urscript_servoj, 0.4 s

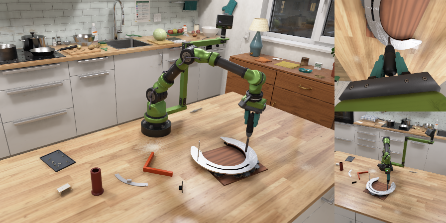R joints -13 34 9 71 -22 89 -112, 468 192 193, -4 15 -99, -97 -26 0, 30. Camera 1101 -796 747, -71 56 -42, 61 79 3
servoj([-0.2239, 0.5900, 0.1583, 1.2354, -0.3838, 1.5540, -1.9553])
rq_move(173)

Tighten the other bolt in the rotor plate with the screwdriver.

servoj([-0.2224, 0.5965, 0.1590, 1.2432, -0.3775, 1.5397, -1.9511])
rq_move(254)
